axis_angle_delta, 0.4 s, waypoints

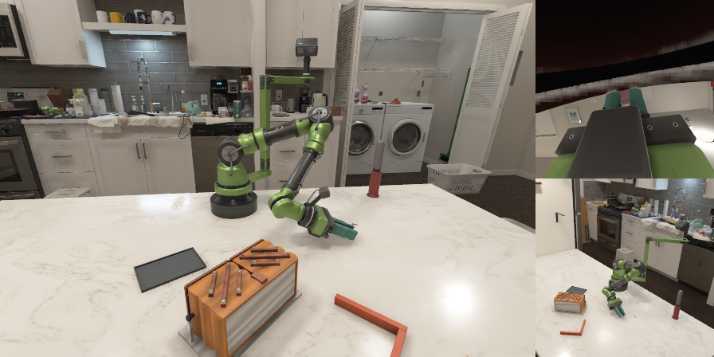R 411 61 27, 70 59 -39, -64 76 0, 20. Camera 634 -599 417, -59 74 -33, 78 62 0

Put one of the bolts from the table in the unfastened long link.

position: -0.1 0.1 -0.8; rotation: 0.10 -0.18 0.98 2.2; gripper: 1.6
